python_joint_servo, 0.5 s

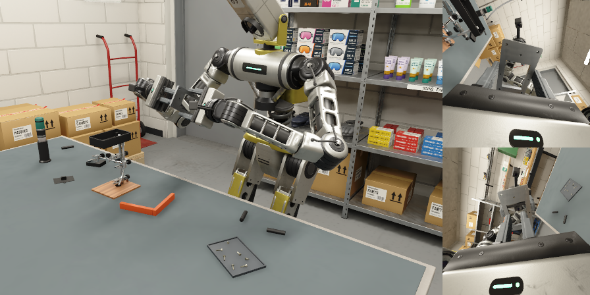R joints 26 26 -13 109 -68 71 -172, 414 -53 341, 0 100 0, 50 0 -87, 20. L joints 38 38 -37 109 -57 50 2, 413 12 337, 0 -100 -3, -50 -2 87, 69. Torso joints 427. Base. Camera 1102 949 595, -63 -71 -33, -75 66 2
right.servo_j([0.456, 0.452, -0.225, 1.895, -1.195, 1.235, -3.001])
right.gripper.move(0.020)
left.servo_j([0.658, 0.670, -0.640, 1.911, -1.001, 0.875, 0.040])
left.gripper.move(0.069)
torso.move(0.427)
base.move(0.000, 0.000, 0.000)

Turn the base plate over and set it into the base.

right.servo_j([0.461, 0.448, -0.235, 1.897, -1.203, 1.228, -2.996])
left.servo_j([0.657, 0.646, -0.643, 1.907, -1.003, 0.859, 0.032])
left.gripper.move(0.059)
